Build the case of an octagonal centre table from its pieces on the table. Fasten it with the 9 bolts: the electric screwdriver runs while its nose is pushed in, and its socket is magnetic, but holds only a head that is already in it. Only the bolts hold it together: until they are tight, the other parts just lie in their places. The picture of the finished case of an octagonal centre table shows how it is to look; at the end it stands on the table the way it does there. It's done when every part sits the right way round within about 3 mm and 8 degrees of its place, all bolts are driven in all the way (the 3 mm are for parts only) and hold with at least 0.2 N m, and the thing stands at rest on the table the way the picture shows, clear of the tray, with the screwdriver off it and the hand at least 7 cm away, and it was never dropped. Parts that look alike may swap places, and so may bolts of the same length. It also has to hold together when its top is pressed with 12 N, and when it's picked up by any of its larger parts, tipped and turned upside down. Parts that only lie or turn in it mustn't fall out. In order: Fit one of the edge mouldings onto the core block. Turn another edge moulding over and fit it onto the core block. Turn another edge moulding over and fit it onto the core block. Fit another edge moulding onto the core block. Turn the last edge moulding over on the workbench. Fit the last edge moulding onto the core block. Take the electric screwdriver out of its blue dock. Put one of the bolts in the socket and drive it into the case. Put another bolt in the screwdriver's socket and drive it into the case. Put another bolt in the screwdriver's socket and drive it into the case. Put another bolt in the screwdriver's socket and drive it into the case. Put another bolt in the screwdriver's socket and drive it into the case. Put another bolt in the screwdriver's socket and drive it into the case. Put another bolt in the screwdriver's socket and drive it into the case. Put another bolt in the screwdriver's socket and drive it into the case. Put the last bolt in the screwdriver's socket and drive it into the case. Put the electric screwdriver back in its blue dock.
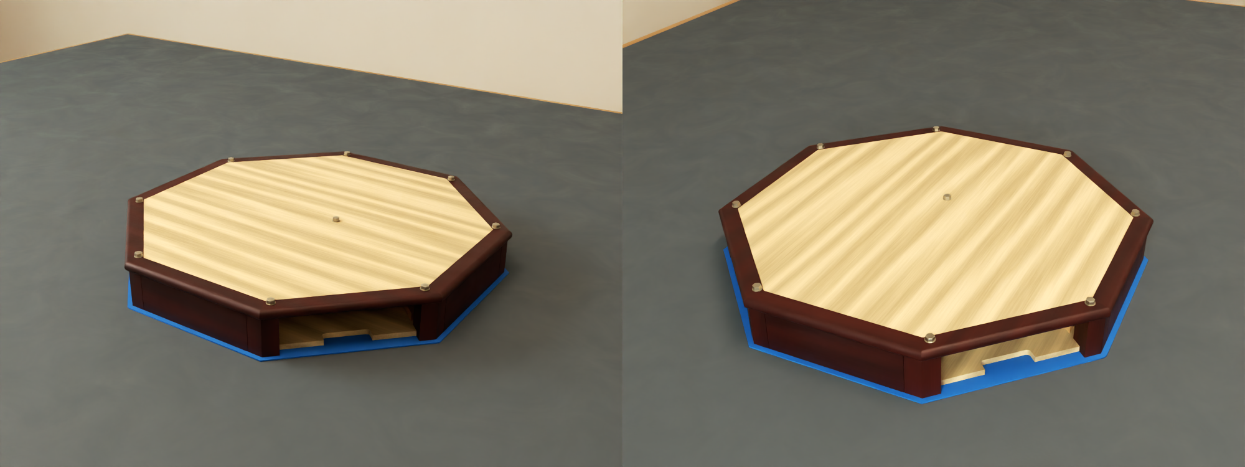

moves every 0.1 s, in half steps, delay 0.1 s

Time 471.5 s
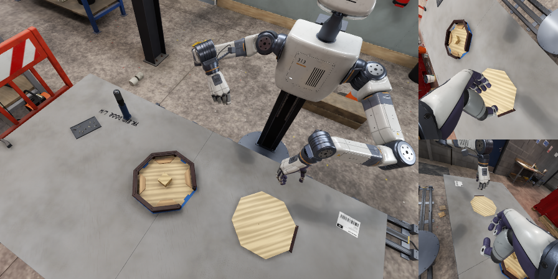C557 R523675410523597505532497405009t517530606i518564608m506544574r490540566l479539560e496681494 L593702331533587463585456472047t515484624i521422625m504423625r487422622l473420609e675666340

L509486494
hold
hold
L500500500500500500500
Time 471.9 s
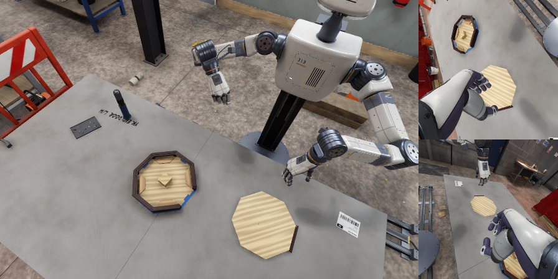C557 R523675410523597505532497405009t517530606i518564608m506544574r490540566l479539560e496681494 L596698329533588466588458477047t515484624i521422625m504423625r487422622l473420609e678664340

hold
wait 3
R500502500 L500504500
R500510500 L500512500
R500524500e500524500 L500524500
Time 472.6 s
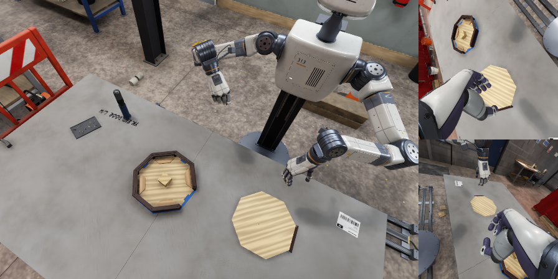C557 R523675410523597505532497405009t517530606i518564608m506544574r490540566l479539560e496681494 L596698329533588466588458478047t515484624i521422625m504423625r487422622l473420609e678664340

R500538500e498540499 L500536500
R500548500e497552498 L498548499
R498554499e497556498 L498554499e499552497
R500562500e498564499 L500562500e501560498
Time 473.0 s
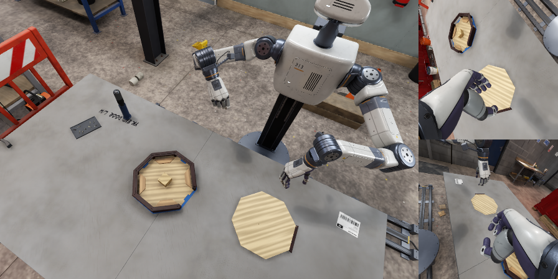C557 R523683410523597505532497405009t517530606i518564608m506544574r490540566l479539560e496688494 L596706329533588466588458477047t515484624i521422625m504423625r487422622l473420609e678671340

R500572500e498574499 L502572501e501570498
R500576500e494578498 L500576500e499576497
R500578500e489580498 L500578500e499580494
R500580500e484582499 L500578500e500580493
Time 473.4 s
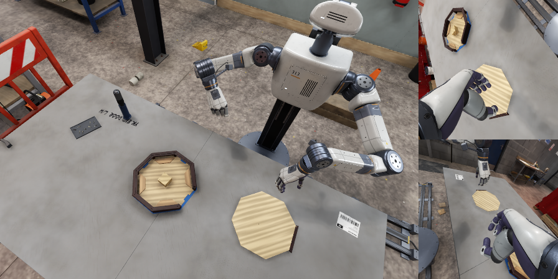C557 R523697410523597505532497405009t517530606i518564608m506544574r490540566l479539560e498701494 L596720329533588466588458478047t515484624i521422625m504423625r487422622l473420609e678684341

R500574500e479578498 L500574500e499576490
R502568501e473576497 L500570500e500572486
R501562503e469572496 L500562500e501568484
R499554502e466564497 L500552500e499560483
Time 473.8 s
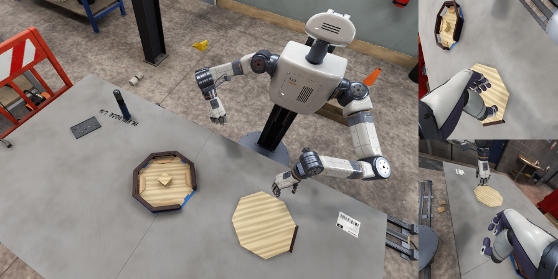C557 R523711410523597505532498405009t517530606i518564608m506544574r490540566l479539560e500715495 L596735329533588466588458478047t515484624i521422625m504423625r487422622l473420609e678698342

R499544502e464554496 L500542500e500550481
R500532500e463540495 L500530500e500536481
R500518500e464526496 L500516500e500522481
Re469514496 Le501510484
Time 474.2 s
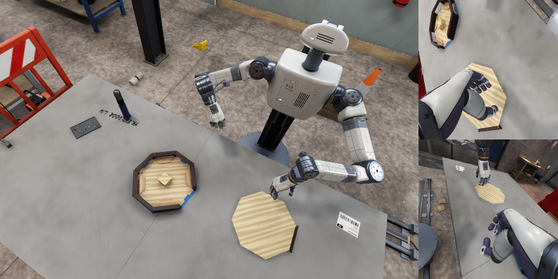C557 R523720410523597505532498405009t517530606i518564608m506544574r490540566l479539560e500724494 L595743329533588466588458477047t515484624i521422625m504423625r487422622l473420609e678707342

Re478508497
Le502500494
hold
hold
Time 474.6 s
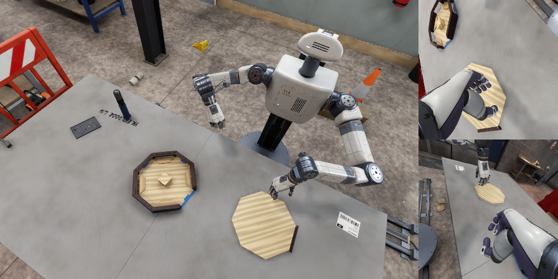C557 R523720410523597505531497405009t517530606i518564608m506544574r490540566l479539560e496726494 L595743329533588466588458477047t515484624i521422625m504423625r487422622l473420609e678709340

R502502501 L502504501
hold
hold
hold
hold
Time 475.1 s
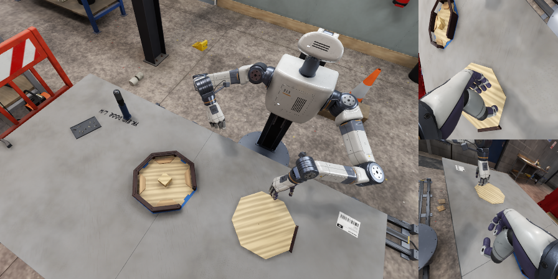C557 R523720410523597505532497405009t517530606i518564608m506544574r490540566l479539560e496726494 L596743329533588466588458478047t515484624i521422625m504423625r487422622l473420609e678708340

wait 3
Lt500503501i499496501m500504498r500501499
Lt500511502i497487502m501520487r501514494l501507499
Lt500521500i495480500m501528472r502533476l503525492
Lt500523498i495479498m502526459r502535457l506539472
Lt501517497i498485497m500513466r503519455l505531456
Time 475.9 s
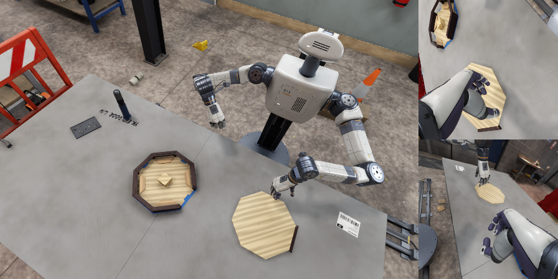C557 R523720410523597505532497405009t517530606i518564608m506544574r490540566l479539560e496726494 L596743329533588466588458478054t515495626i518409627m505443610r487440613l474431608e678708340

Li498493498m501504484r501505474l503514464
Lm501502493l500501480
Lt500501500m501500496r500500498
Lr500500496l501499497
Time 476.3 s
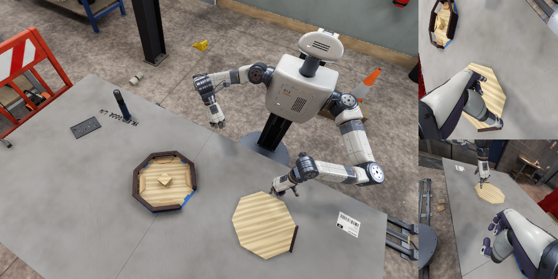C557 R523720410523597505532497405009t517530606i518564608m506544574r490540566l479539560e496726494 L596743329533588466588458478071t515512623i515395624m506456578r490460570l478462563e678708340

hold
Lr500500498
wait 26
Rt500499500i500501500 Lt500498501i500502501
R502504487500504500500 L503502488502492504500t500489501i500511501
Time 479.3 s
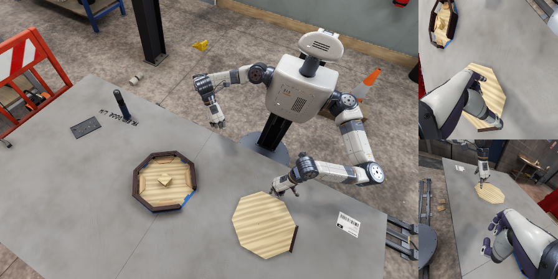C557 R523720410523597505532497405009t517530606i518564608m506544574r490540566l479539560e496726494 L596743329533588466588458478072t515512623i515395624m506456574r490460566l479461560e678709340

R506512466500508500500t500498500i500502500 L509504472506480509500t500488501i500511501
R509520439501514498500t500498500 L513506458507470514500t500487501i500513497
R514528416501520498500t500498500i500502500 L515506452506466516500i500513488
R517534401501524498500t500497500i500502500 L516508451508466517500i501514483
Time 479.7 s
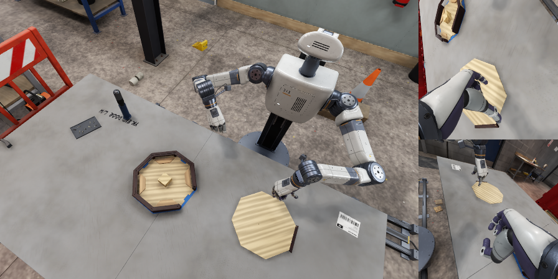C557 R524722404524597504527497404012t517528606i518566608m506544574r490540566l479539560e496727490 L597744325532591472592463486053t515500626i515408625m506456574r490460566l479461560e681710340

R519536395501524498500 L516508451509466515500t500500497i501507488
R520536393501526498500t499497500i499503499e515534407 L516506451509466515500t500495493i500503494
R521536392500526500500 L515506452508466517500t500490485
R520536393498526499500t499497500i499503500 L515506455506466516500t500489484
